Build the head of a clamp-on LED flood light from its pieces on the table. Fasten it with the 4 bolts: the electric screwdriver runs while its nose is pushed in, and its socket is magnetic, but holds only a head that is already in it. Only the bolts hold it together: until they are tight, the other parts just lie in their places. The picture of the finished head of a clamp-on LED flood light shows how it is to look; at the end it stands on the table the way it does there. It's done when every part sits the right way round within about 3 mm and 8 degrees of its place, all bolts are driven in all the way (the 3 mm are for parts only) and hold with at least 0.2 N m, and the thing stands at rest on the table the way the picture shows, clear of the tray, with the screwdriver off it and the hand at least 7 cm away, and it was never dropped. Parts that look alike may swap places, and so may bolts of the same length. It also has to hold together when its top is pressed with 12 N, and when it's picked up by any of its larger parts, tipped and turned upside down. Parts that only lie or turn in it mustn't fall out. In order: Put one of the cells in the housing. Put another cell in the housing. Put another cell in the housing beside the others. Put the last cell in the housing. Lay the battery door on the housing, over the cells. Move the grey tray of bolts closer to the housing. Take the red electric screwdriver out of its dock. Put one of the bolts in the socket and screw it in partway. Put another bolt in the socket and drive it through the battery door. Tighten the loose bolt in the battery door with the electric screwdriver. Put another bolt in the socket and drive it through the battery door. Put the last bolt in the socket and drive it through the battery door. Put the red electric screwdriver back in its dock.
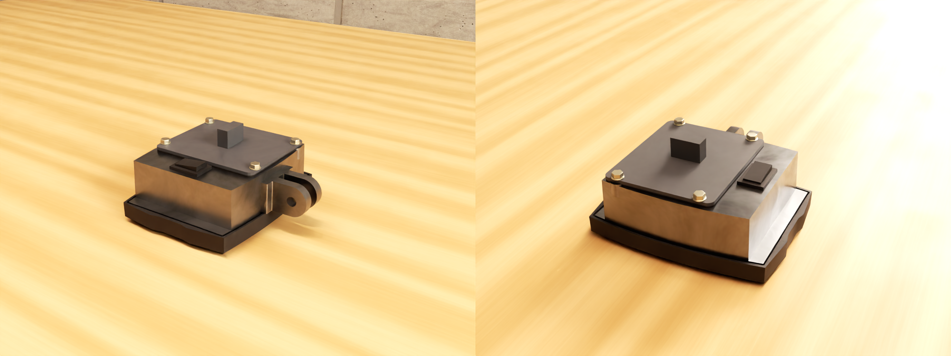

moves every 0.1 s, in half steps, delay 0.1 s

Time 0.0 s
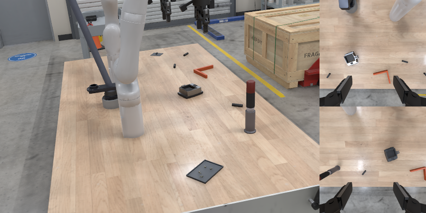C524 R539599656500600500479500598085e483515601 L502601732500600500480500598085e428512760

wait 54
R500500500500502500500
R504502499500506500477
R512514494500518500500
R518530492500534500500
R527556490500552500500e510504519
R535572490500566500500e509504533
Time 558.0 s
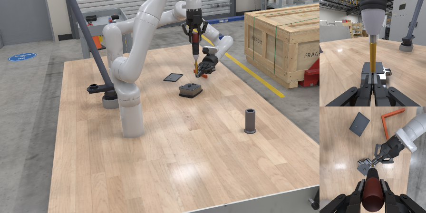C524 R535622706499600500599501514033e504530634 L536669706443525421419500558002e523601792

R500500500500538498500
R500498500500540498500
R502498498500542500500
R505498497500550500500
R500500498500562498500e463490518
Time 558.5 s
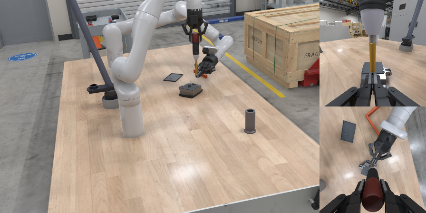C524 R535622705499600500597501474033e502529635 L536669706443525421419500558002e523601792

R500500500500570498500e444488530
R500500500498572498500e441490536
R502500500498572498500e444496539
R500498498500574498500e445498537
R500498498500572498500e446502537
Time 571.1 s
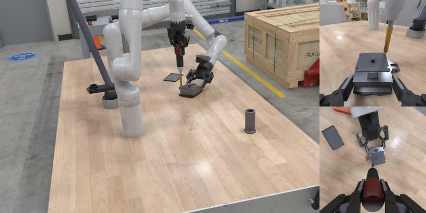C524 R514632691500600500564500423033e473519633 L530681699449546428418500558077e522589786

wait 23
R500502500
R500500498
R500500498
R503500497
hold
R504498499
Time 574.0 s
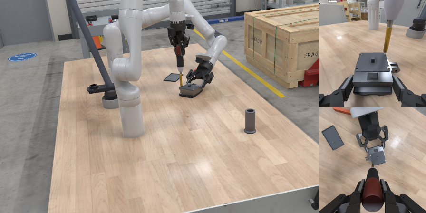C524 R514632691500600500564500423033e473519632 L530681699449546428418501558077e522589786

R502496498
R500496500
R500500502
R500502502
hold
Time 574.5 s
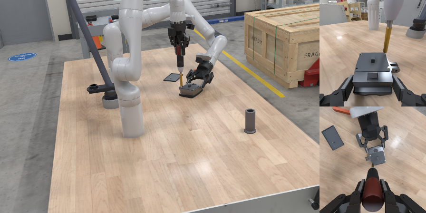C524 R515632691500600500564500423033e473519633 L530682699449546427418501558077e522589786

hold
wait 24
R500500500
R502504500
R502508498
R500510498
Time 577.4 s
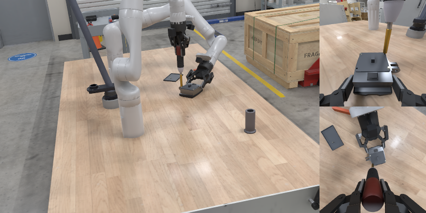C524 R515633691500600500564500423033e473519633 L530682699449546427418501558077e522589786

R500512498
R500512498
R500512498
R498510498
R498510498
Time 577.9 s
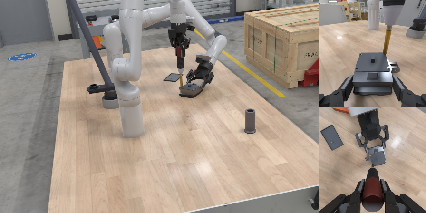C524 R515634691499600500564501424033e473519633 L530682699449546427418501558077e522589786

hold
hold
hold
hold
R498510500
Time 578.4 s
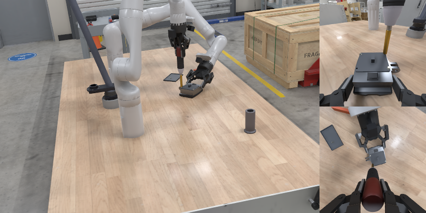C524 R515634691500600500564501423033e473519633 L530682699449546428418501558077e522589786

hold
hold
hold
hold
hold
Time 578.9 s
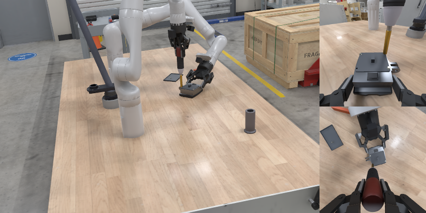C524 R515634691500600500564500423033e473519633 L530682699449546428418501558077e522590786

hold
R498510500
hold
hold
R498510498
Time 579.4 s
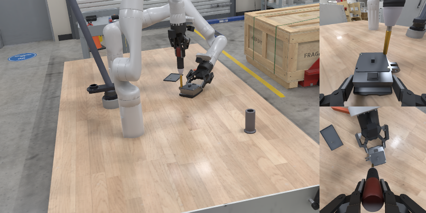C524 R515634691500600500564500423033e473519633 L530682699449546428418501558077e522590786

hold
hold
R498510500
hold
hold
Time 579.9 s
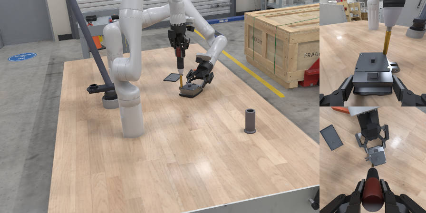C524 R515634691500600500564500423033e473519633 L530682699449546428418501558077e522590786

R498510500
R498512500
hold
hold
hold
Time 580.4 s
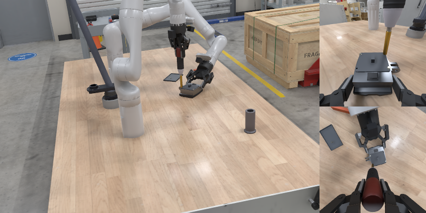C524 R514635691500600500564500423033e473519634 L530682699449547428418501558077e522590786

R498510498
hold
hold
hold
hold
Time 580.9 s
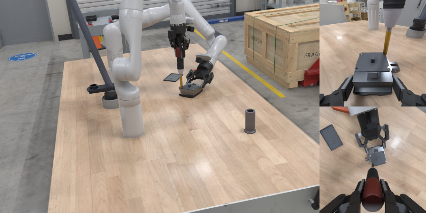C524 R514635691500600500565500424033e473519633 L530682699449547428418501558077e522590786

hold
hold
hold
hold
hold
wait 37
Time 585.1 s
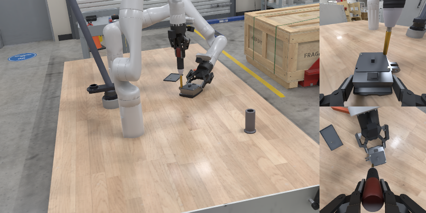C524 R515635691500600500564500423033e473519633 L530682699449547428418501558077e522590786

hold
hold
hold
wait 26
R498508500
R498502500
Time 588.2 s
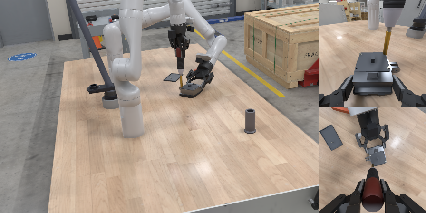C524 R515635691500600500564500423033e473519633 L530682699449547428418501558077e522590786

R498494498
R499480496
R498464498 L500500498
R498442500 L500500500500500500514
R500438498 L500498500500500500500
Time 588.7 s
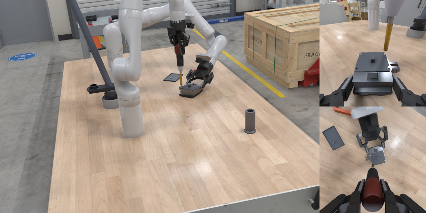C524 R514627690500600500564500423033e472518630 L530682699449547427418500557078e522589786

R502442498
R502454500 L500496498
R500472500 L500492498
L502484500
L505478507
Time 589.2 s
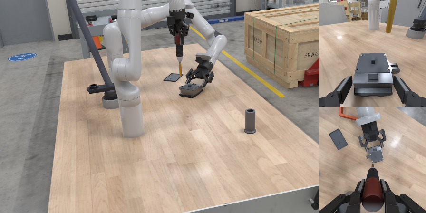C524 R515618690500600500564500423033e471517628 L530680698449547428418500557085e522589786

L512474519
L520472531502500500460
L521474544505498503460
L516478547512492511460
L505482542526482522460
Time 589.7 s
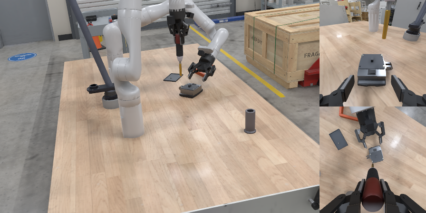C524 R515618690500600500564500423033e471517628 L534674706450548428417497556068e520584788

L494480534534474530460e481436477
L486482524538470531463
L485486519540468532500
L486486515540466532500
L486486517540466532500
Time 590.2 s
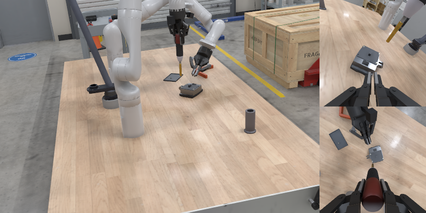C524 R515618690500600500564500423033e471517628 L531669714454558433413456522006e514567782

L488486518540464532500
L486486515538464529500
L488488518537462527500e474450459
L488488516535462526500
L486490517535460526500
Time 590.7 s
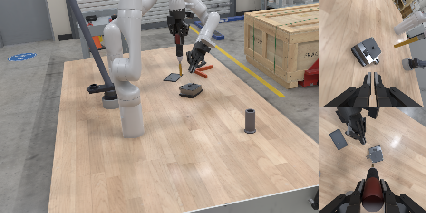C524 R515618690500600500564500423033e471517628 L528665719458568440430434474006e507553773

L486492517535460526500
L484496517535458524500
L486500517536458523500
L486500517534456522500
L486502515532456522500
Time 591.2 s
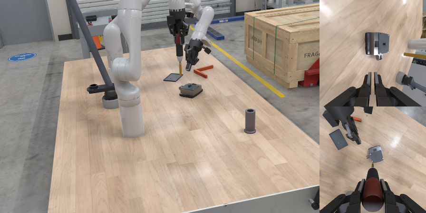C524 R515618690500600500564500423033e471517628 L523664723464577448465437431006e500544764

L486502517530456521500
L486502517530454519500
L486500517530454519500
L487500513529454517500
L486500515529454517500
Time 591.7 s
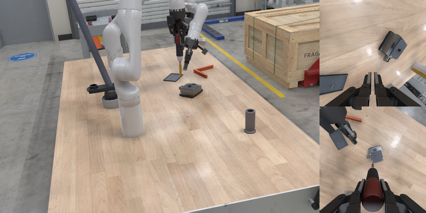C524 R515618690500600500564500423033e471517628 L520664727469584455506454411006e495539757

L488500516529452515500
L488500518527452514500e474484453
L488500518526450514500e476490435
L488502516526450514500e477496423
L489500512526450512500e475500420
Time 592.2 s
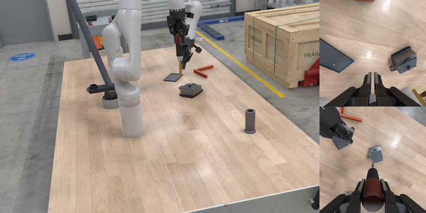C524 R515618690500600500564500423033e471517628 L517664731476590464556483419006e487534741

L489500512524450510500e474498433
L489502514523450507500
L488504518523450509500
L488504518523448509500
L486506517521446507500
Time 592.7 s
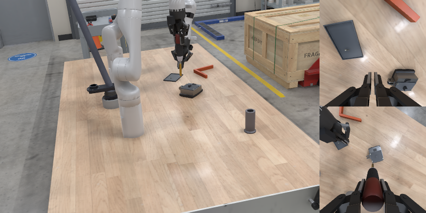C524 R515618690500600500564500423033e471517628 L514665735482595473586502449006e481533731

L486510517521444505500
L485514519521442505500e477502458
L485516519520440502500
L486518517520440502500
L486520517520438501500
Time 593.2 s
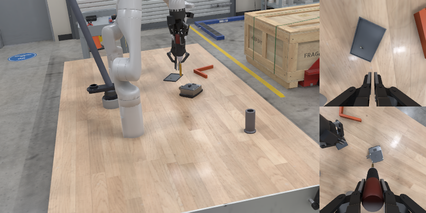C524 R515618690500600500564500423033e471517628 L510669740490598484599511508006e475533720

L485522519519436498500
L484524523519432496500e487520450
L484524523517430496500
L481528522513440495500
L483530523510458494500
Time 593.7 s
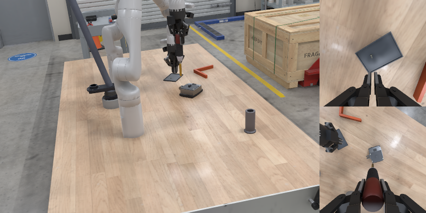C524 R515618690500600500564500423033e471517628 L507675745498600496579504561006e472537710

L486528517507476497500
L492520508502490498500
L495512505500496500500
hold
hold
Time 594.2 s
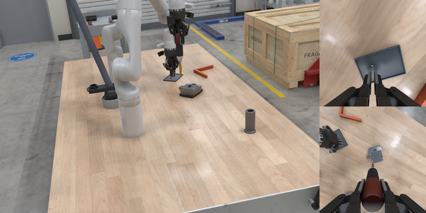C524 R515618690500600500564500423033e471517628 L504680749500600499568500573006e475541707

L500500498
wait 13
L500502502
L498506502500498500500
L495510503502496500500
L495514503500494500500
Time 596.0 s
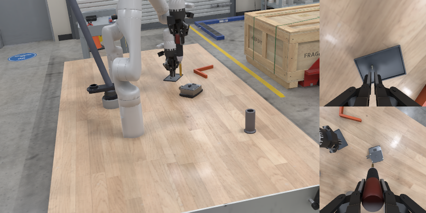C524 R515618690500600500564500423033e471517628 L504681749500600499568500574006e476541706

L498514502500496500500
L500512502
L500508502
L497504503
L495502503
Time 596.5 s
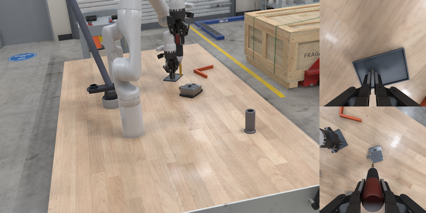C524 R515618690500600500564500423033e471517628 L504684749500600500566500575006e478543706

L493500503
L495502503e503504497
L500504502
hold
hold
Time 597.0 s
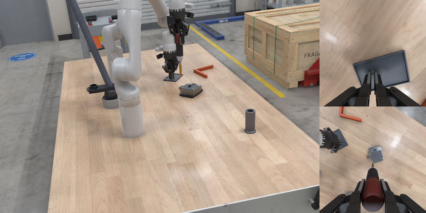C524 R515618690500600500564500423033e471517628 L503684750500600500566500575006e478543706

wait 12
L502504500500500500495
hold
hold
hold
hold
hold
hold
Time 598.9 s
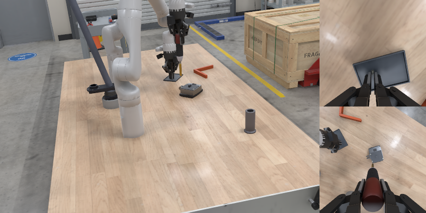C524 R515618690500600500564500423033e471517628 L503684750500600500566500575002e479543706

hold
hold
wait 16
L498504500
L498502500
L498494498
